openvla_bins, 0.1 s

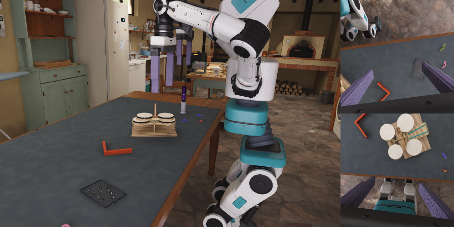R 71 -266 1292, -2 98 21, 42 -18 89, 116. L -26 -98 875, -4 95 29, -33 27 -91, 128. Base. Camera 1311, 4 -96 -29

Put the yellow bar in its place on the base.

129 138 143 125 134 129 224 128 128 128 128 128 128 255 128 128 128
